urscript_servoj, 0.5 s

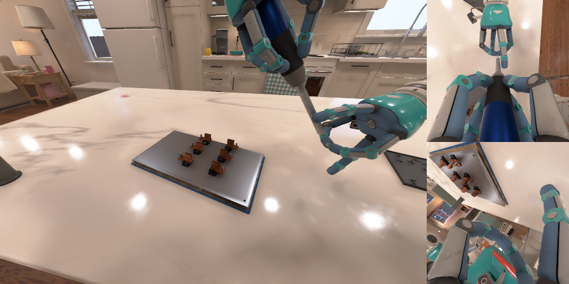R joints 25 43 -18 103 101 -85 -155, 390 -181 108, -17 80 -57, -98 -21 0, 0, tips 0 -5 110, 76 0 122, 0 6 110, -76 0 122. L joints 81 28 -58 95 -82 68 -49, 409 -79 247, -12 -60 -79, -58 -60 55, 23, tips 0 19 122, 18 0 121, 0 -18 121, -19 0 121. Torso joints 411. Base. Camera 166 7 262, 83 7 -56, 8 -100 0
servoj([0.4320, 0.7468, -0.3198, 1.7961, 1.7643, -1.4876, -2.7124]) # right
rq_move(255) # right
set_thumb([0.000, -0.005, 0.110]) # right
set_index([0.076, 0.000, 0.122]) # right
set_middle([0.000, 0.006, 0.110]) # right
set_ring([-0.076, 0.000, 0.122]) # right
servoj([1.4186, 0.4931, -1.0137, 1.6522, -1.4314, 1.1898, -0.8573]) # left
rq_move(208) # left
set_thumb([0.000, 0.019, 0.122]) # left
set_index([0.018, 0.000, 0.121]) # left
set_middle([0.000, -0.018, 0.121]) # left
set_ring([-0.019, 0.000, 0.121]) # left
set_torso([0.411])
set_base([0.000, 0.000, 0.0000])

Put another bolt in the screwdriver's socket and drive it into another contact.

set_thumb([0.000, -0.001, 0.107]) # right
set_middle([0.000, -0.001, 0.105]) # right
set_ring([-0.075, 0.000, 0.122]) # right
servoj([1.4193, 0.4771, -1.0221, 1.6417, -1.4446, 1.1884, -0.9143]) # left
rq_move(238) # left
set_thumb([0.000, -0.010, 0.101]) # left
set_index([-0.020, -0.001, 0.089]) # left
set_middle([0.000, 0.021, 0.087]) # left
set_ring([0.020, -0.001, 0.090]) # left
set_base([0.000, 0.000, 0.0001])
